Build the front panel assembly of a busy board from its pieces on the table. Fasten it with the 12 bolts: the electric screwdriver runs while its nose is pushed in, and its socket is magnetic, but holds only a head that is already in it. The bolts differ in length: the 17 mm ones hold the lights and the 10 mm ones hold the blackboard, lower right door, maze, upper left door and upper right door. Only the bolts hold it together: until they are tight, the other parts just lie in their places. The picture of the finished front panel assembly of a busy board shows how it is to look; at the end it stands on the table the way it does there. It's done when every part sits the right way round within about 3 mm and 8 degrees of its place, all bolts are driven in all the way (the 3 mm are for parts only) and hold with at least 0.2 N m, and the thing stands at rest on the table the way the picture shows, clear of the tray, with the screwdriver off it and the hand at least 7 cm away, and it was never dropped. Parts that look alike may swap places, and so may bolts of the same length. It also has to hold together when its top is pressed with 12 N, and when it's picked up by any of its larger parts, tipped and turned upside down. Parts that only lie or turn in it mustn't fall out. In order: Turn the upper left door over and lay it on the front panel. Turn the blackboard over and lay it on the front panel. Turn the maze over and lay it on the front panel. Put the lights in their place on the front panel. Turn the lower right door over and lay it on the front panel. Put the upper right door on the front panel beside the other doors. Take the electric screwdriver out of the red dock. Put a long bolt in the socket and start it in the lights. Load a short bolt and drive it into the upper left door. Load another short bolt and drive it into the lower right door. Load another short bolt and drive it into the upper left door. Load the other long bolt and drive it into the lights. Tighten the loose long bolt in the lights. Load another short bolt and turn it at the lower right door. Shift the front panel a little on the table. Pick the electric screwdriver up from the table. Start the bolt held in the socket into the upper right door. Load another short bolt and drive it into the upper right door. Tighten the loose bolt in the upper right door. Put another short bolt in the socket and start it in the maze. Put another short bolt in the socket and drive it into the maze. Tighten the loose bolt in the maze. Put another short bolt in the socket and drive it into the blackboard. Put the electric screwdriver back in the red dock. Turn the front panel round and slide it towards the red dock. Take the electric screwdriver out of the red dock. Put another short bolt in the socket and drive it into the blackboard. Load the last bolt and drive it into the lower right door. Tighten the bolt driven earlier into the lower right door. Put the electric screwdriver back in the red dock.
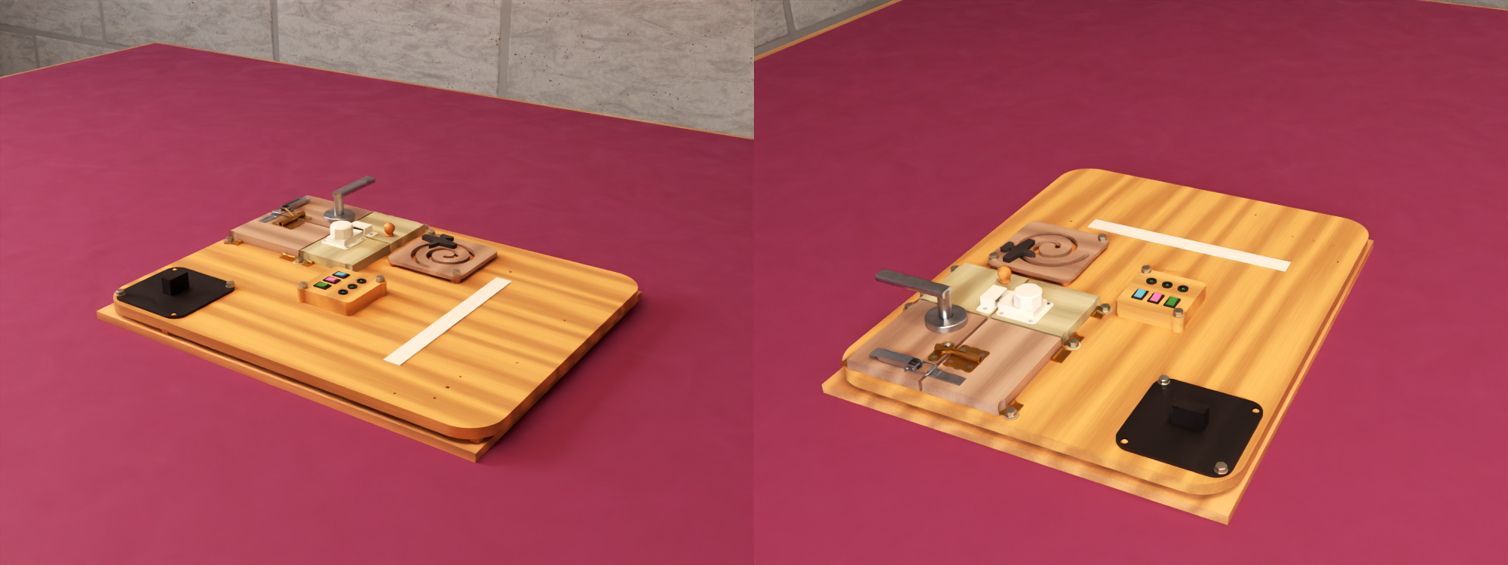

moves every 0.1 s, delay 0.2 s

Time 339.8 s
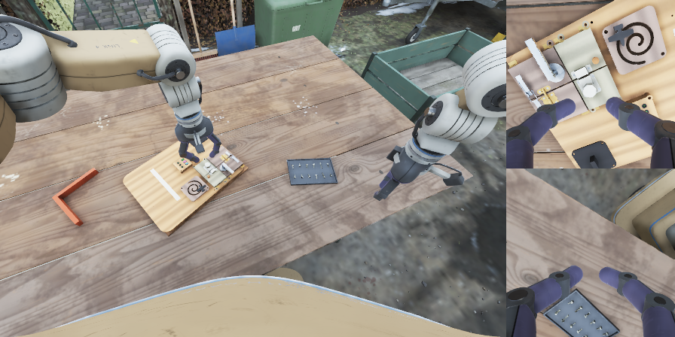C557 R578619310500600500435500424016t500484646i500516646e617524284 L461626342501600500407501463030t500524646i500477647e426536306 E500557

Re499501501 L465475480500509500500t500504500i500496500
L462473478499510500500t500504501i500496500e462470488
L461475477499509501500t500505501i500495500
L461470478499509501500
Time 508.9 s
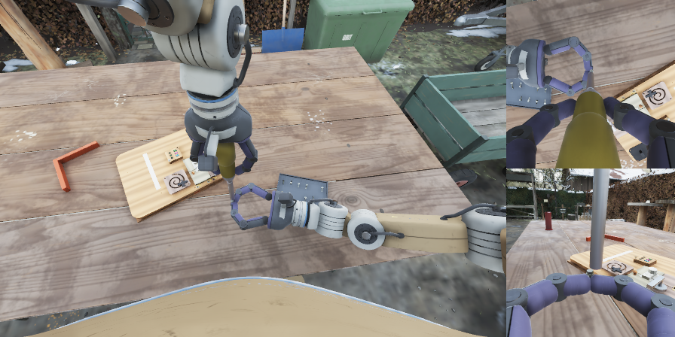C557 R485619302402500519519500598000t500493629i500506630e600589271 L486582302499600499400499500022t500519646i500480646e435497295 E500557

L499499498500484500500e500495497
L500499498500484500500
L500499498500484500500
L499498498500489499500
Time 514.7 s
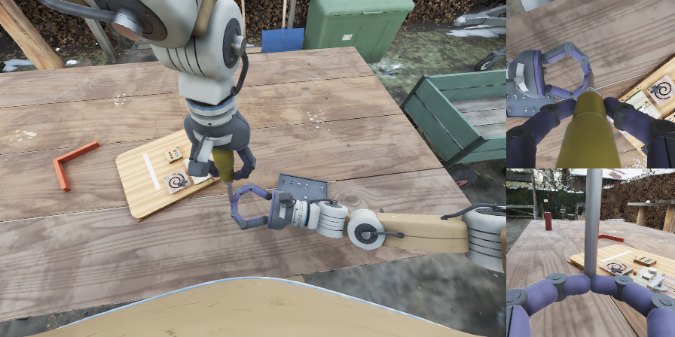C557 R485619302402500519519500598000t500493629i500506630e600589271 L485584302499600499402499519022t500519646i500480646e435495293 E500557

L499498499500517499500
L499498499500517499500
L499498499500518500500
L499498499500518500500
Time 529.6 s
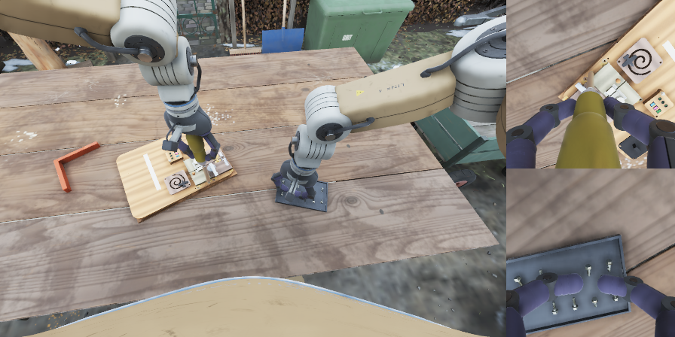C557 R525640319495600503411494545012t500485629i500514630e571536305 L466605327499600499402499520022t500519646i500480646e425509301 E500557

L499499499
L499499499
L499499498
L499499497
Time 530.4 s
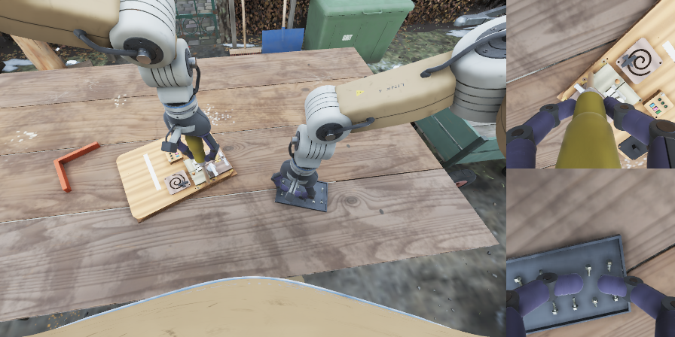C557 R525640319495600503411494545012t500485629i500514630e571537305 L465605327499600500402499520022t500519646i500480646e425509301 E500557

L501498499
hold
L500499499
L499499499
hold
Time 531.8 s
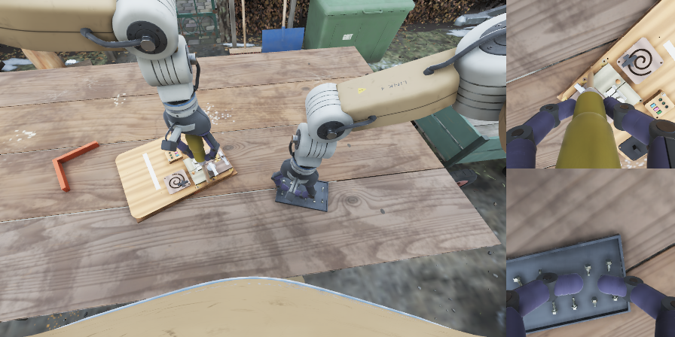C557 R525638318495600503411494545012t500485629i500514630e571536305 L465605327499600499402499520022t500519646i500481646e421519303 E500557

hold
hold
hold
hold
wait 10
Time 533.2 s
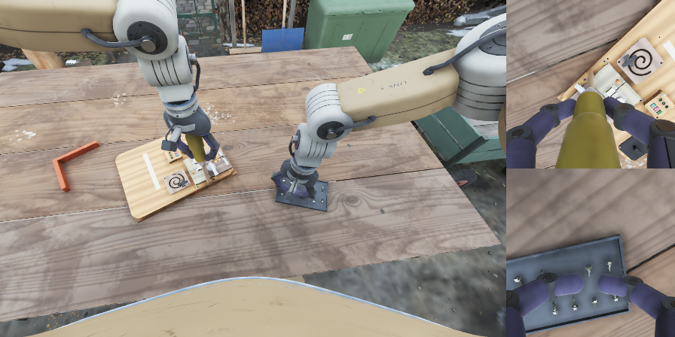C557 R525639318495600503411494545012t500485629i500514630e571536305 L465605327499600499402499520022t500519646i500481646e421519303 E500557

hold
hold
hold
hold
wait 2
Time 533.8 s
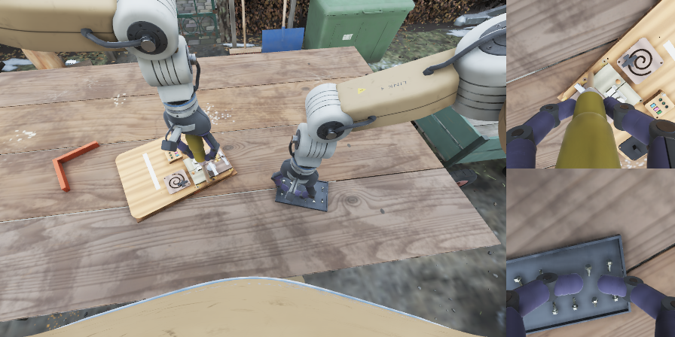C557 R525639318495600503411494545012t500485629i500514630e571536305 L465605327499600499402499520022t500519646i500481646e421519303 E500557

hold
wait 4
L501499498
hold
L501499499
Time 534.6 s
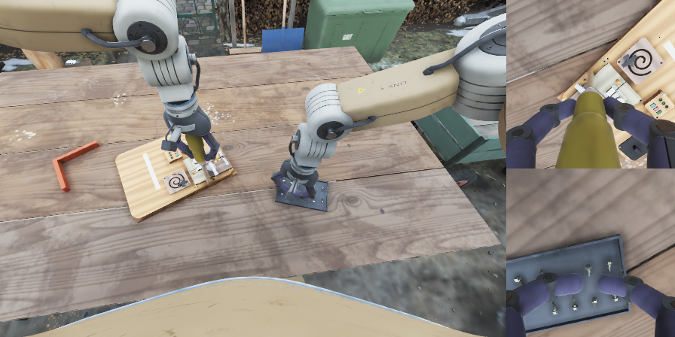C557 R525639318495600503411494545012t500485629i500514630e571536305 L465605327499600499402499520022t500519646i500481646e421519303 E500557

L500499500
hold
L499499500
L498498500
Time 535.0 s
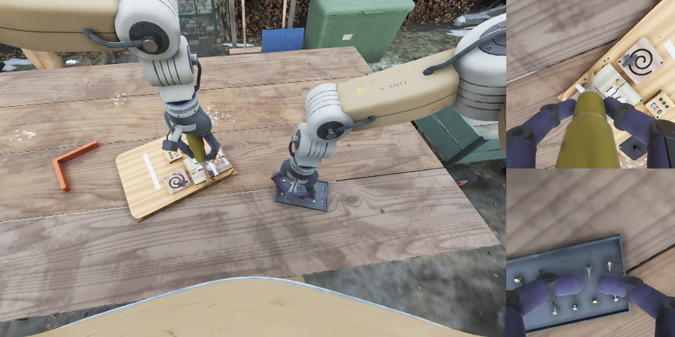C557 R525639319495600503411494545012t500485629i500514630e571536305 L466605327499600499402499520022t500519646i500481646e422519304 E500557

L498498499
L499499498
L500499497
hold
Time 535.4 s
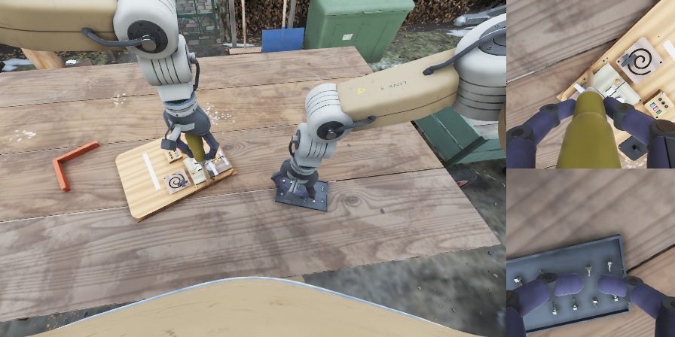C557 R525639319495600503411494545012t500485629i500514630e571536305 L465605327499600499402499520022t500519646i500480646e421519304 E500557

L501499498
hold
hold
L501498499
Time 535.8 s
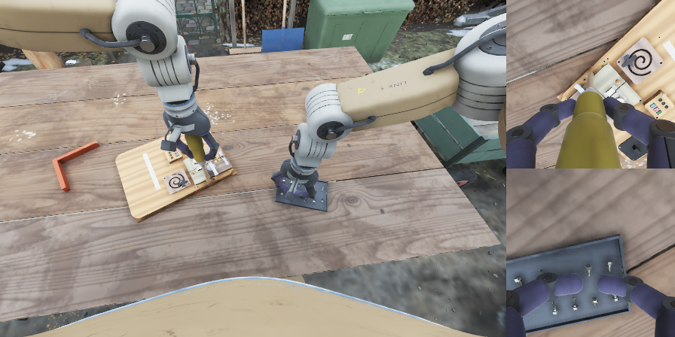C557 R525639319495600503411494545012t500485629i500514630e571536305 L465605327499600499402499520022t500519646i500481646e421519304 E500557

L500498499
hold
hold
L500499499
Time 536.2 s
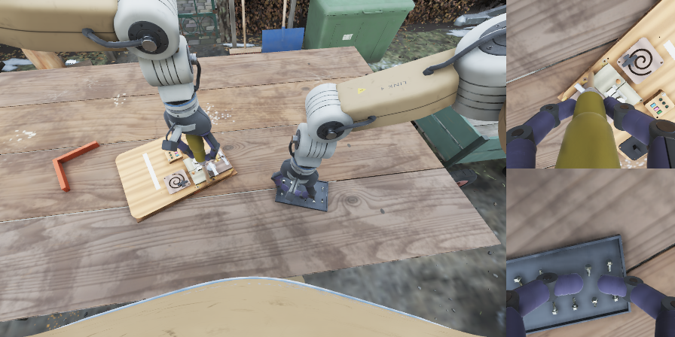C557 R525639318495600503411494545012t500485629i500514630e571536305 L465605327499600499402499520022t500519646i500481646e421519304 E500557

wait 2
Le498522504
hold
R500499499
hold
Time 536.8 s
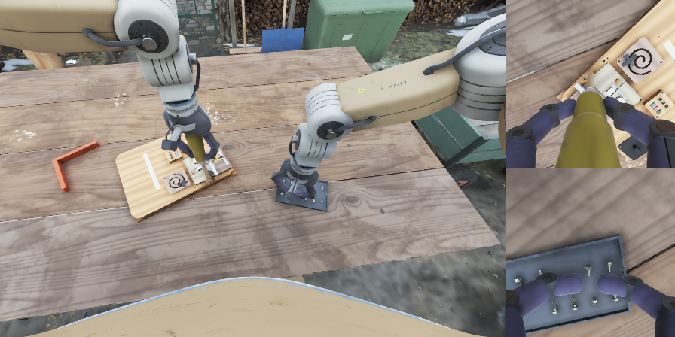C557 R525638319495600503411494545012t500485629i500514630e571536305 L465605327499600499402499520022t500519646i500481646e421522304 E500557

L500500498
L500503498
L500506499
L499507499
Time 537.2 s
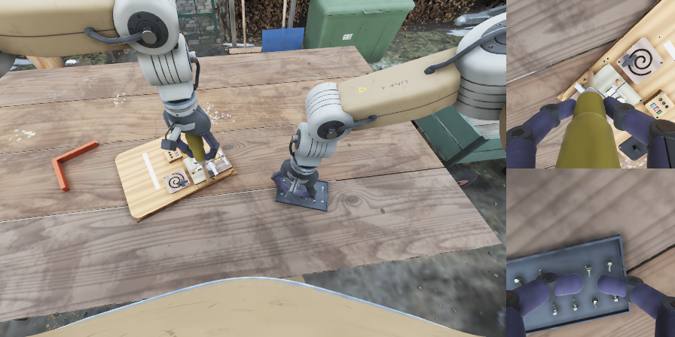C557 R525638318495600503411494545012t500485629i500514630e571535305 L465604327499600499402499520022t500519646i500481646e420523304 E500557

L499507498
L499508498
L499509499t500468483i500542475
L498510498
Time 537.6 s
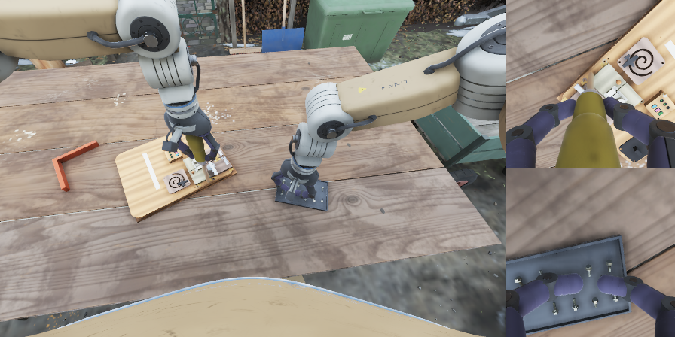C557 R525638319495600503411494545012t500485629i500514630e571536305 L465606327499600500402499520022t500519646i500481646e420524305 E500557

L498511498
Lt500469483
L499511498
L499511498
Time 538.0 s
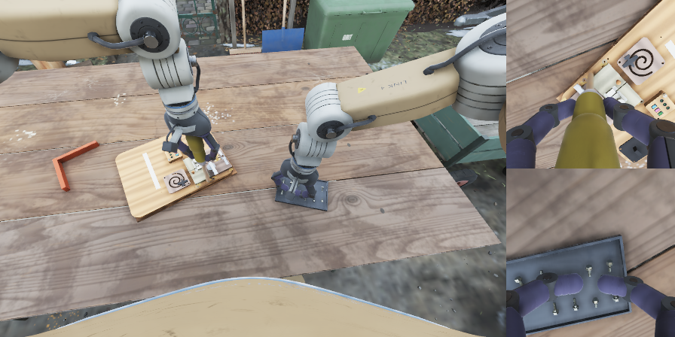C557 R525638319495600503411494545012t500485629i500514630e571536305 L465606328499600500402499520021t500518646i500480646e420525305 E500557

hold
hold
L499511498
hold
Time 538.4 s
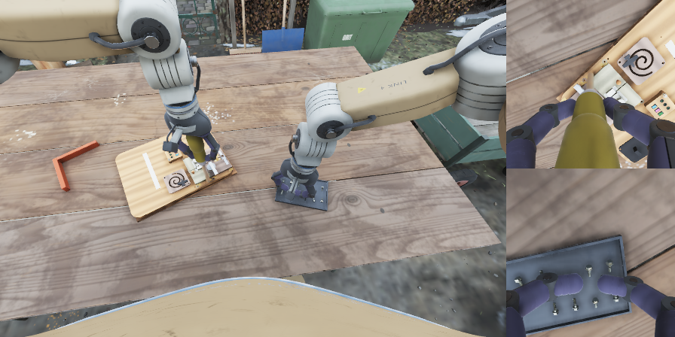C557 R525638319495600503411494545012t500485629i500514630e571536305 L465606328499600500402499520021t500518645i500480646e420525305 E500557

L499511498
hold
L498512498
hold
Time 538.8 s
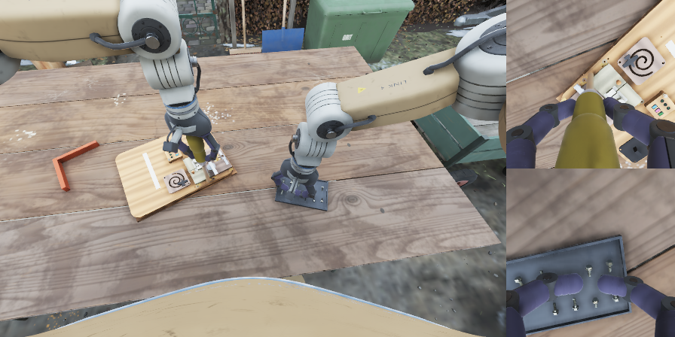C557 R525638319495600503411494545012t500485629i500514630e571536305 L465606328499600500402499520021t500518645i500480646e421525305 E500557

L499511498
hold
hold
hold
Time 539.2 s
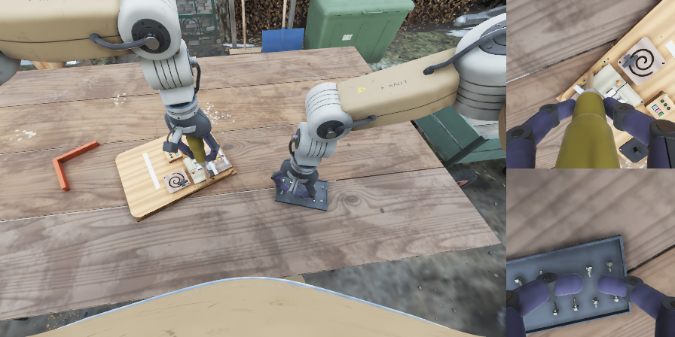C557 R525638319495600503411494545012t500485629i500514630e571536305 L465606328499600500402499520021t500518645i500480646e420525305 E500557

L499511498
hold
L499511498
hold
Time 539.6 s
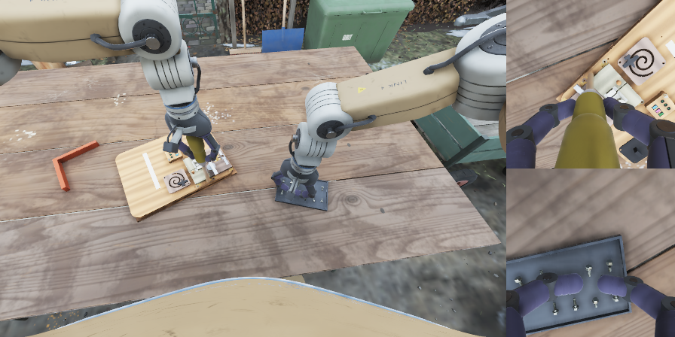C557 R525638319495600503411494545012t500485629i500514630e571536305 L465606328499600500402499520021t500518645i500480646e421525305 E500557

L499511498
hold
L499512498
hold
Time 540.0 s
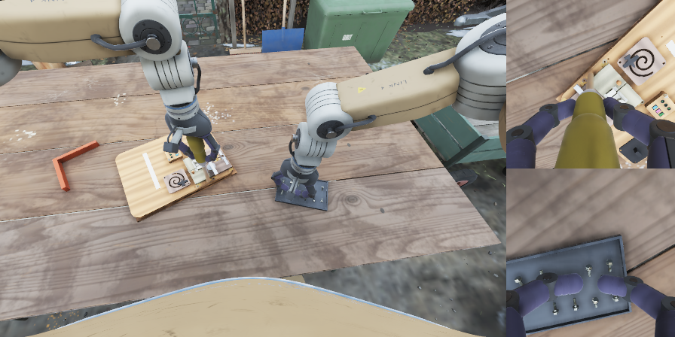C557 R525638319495600503411494545012t500485629i500514630e571536305 L465607328499600500402499520021t500518645i500480646e421525305 E500557

hold
L498511498
hold
L499511498
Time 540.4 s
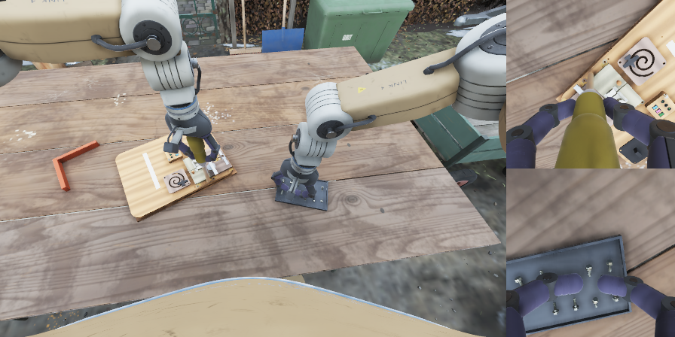C557 R525638319495600503411494545012t500485629i500514630e571536305 L465607328499600500402499520021t500518645i500480646e421525306 E500557

hold
Le500513502
hold
hold
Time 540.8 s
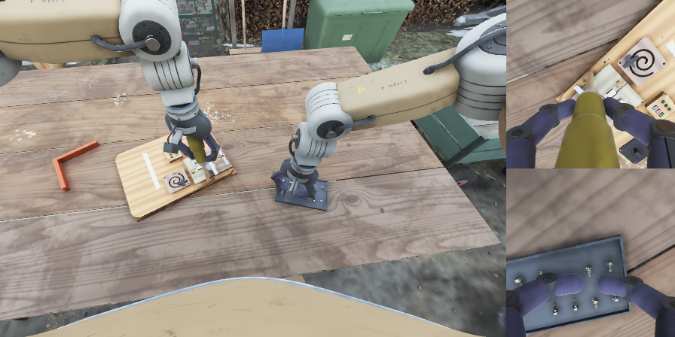C557 R525638319495600503411494545012t500485629i500514630e571536305 L465607328499600500402499519022t500518645i500480646e420525306 E500557

hold
hold
hold
hold
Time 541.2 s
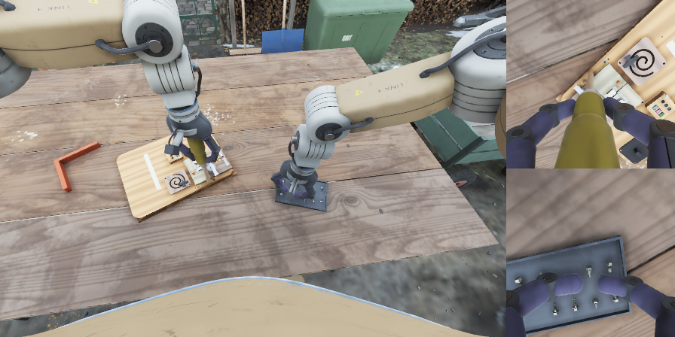C557 R525640319495600503411494545012t500485629i500514630e570537305 L465608328499600500402499520022t500518645i500480646e420528306 E500557

hold
hold
hold
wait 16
L499505498
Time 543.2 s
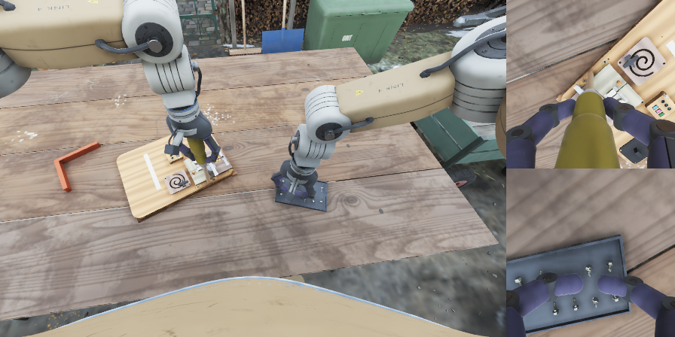C557 R525640319495600503411494545012t500485629i500514630e570537305 L465608328499600500402499520022t500518645i500480646e420528306 E500557

L499497498e501492499
L499494499i500543474
L500496498
hold
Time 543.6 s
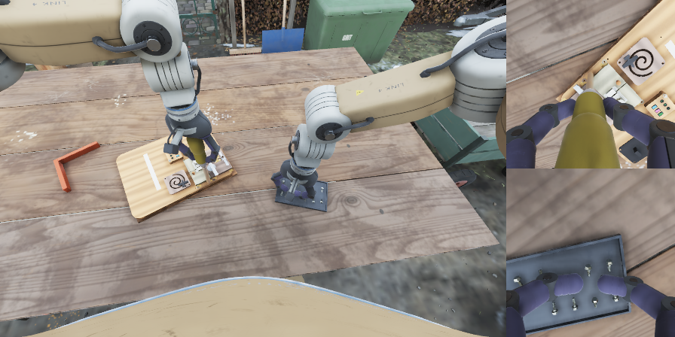C557 R525640319495600503411494545012t500485629i500514630e571537305 L465607327499600499402499520022t500518645i500480646e421526305 E500557

hold
hold
hold
hold
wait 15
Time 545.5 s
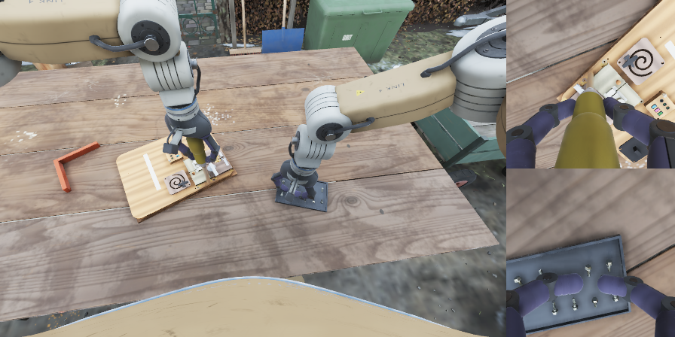C557 R525640318495600503411494545012t500485629i500514630e571536305 L465607327499600499402499520022t500518645i500480646e420525305 E500557

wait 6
R499501499500503500500
R499503499500505500500
R499504499501506500500
R500504500501506500500
R500503499
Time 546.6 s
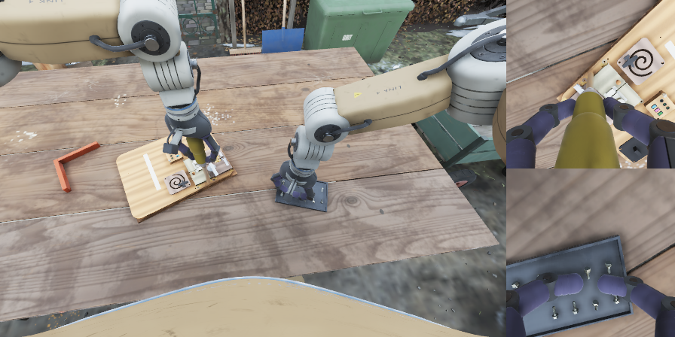C557 R525641319495600503413494550012t500485629i500514630e570538305 L465607327499600499402499520022t500518645i500480646e420525305 E500557

R500502499
R500502499
R500502499
R500501499
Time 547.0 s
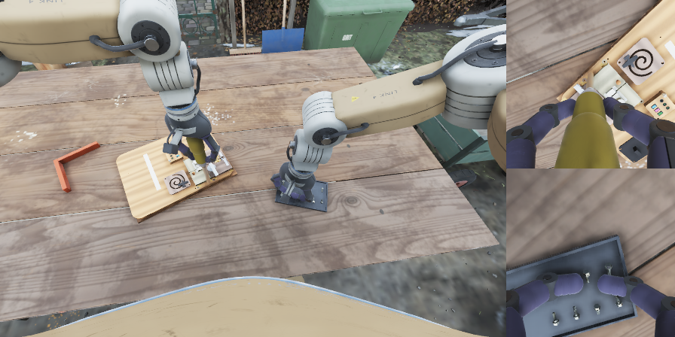C557 R525643319495600504416494553012t500485629i500514630e570539305 L465607327499600499402499520022t500518645i500480646e420525305 E500557

R500501499
R500502499t500500501
R500498499 L500498499
hold
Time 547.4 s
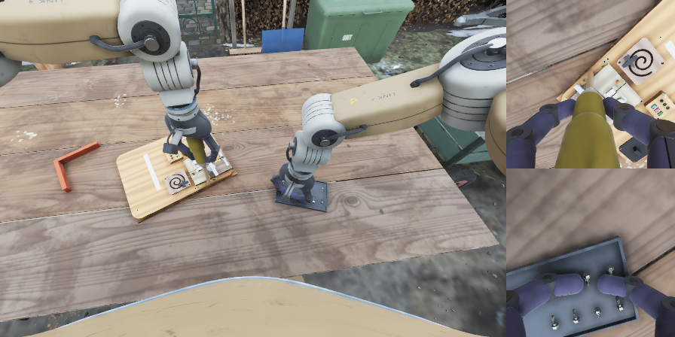C557 R525644319495600504415494553012t500486629i500514630e570540305 L465607327499600499402499520022t500518645i500480646e420525305 E500557

hold
hold
hold
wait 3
R500501499t500502499i500497499
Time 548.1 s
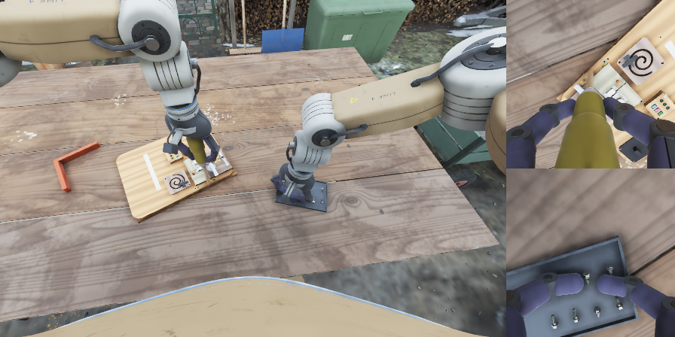C557 R525643319495600504415494553012t500485630i500514630e570540305 L465607327499600499402499520022t500518645i500480646e420525305 E500557

R500502499i500496499
R500502499t500503499i500496498
R500502499i500497499
Ri500497499
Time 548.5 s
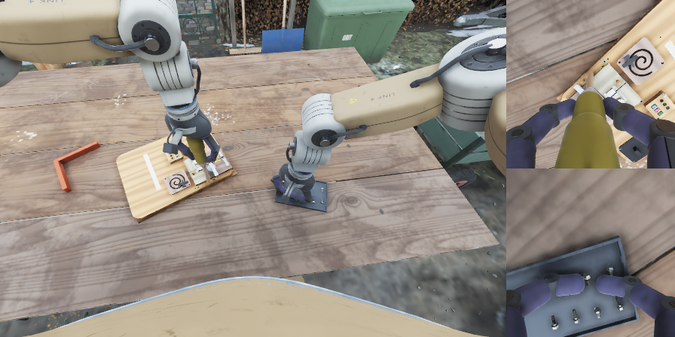C557 R525644319495600504415494553008t500487628i500512630e570540305 L465607327499600499402499520022t500518645i500480646e420525305 E500557

Rt500501501
Rt500500502i500499500
Rt500501501i500499500
Ri500499500
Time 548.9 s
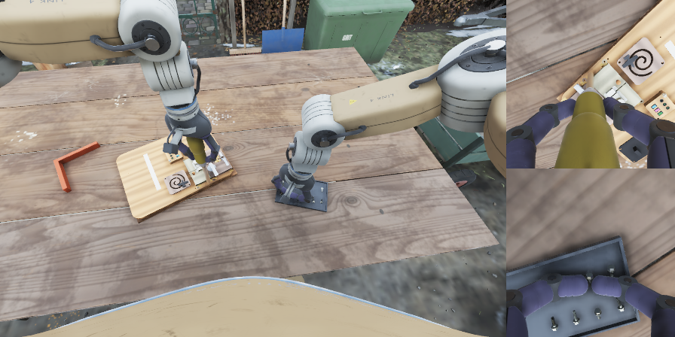C557 R525644319495600504415494553002t500490627i500508628e570541305 L465607327499600499402499520022t500518645i500480646e420525305 E500557

Rt500501501i500498500
hold
hold
Rt500501502
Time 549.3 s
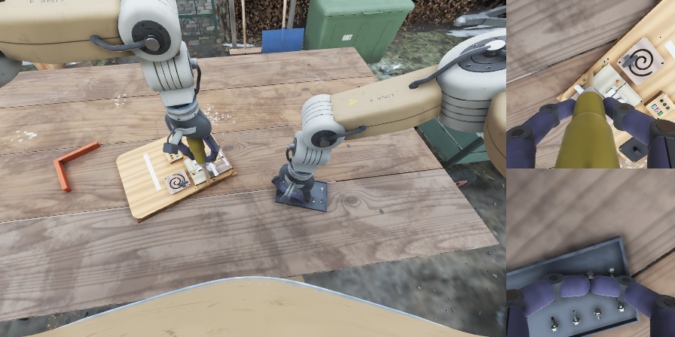C557 R525644319495600504415494553000t500491627i500507628e570541305 L465607327499600499402499520022t500518645i500480646e420525305 E500557

Ri500498500
Rt500501501
hold
Rt500501501i500497499
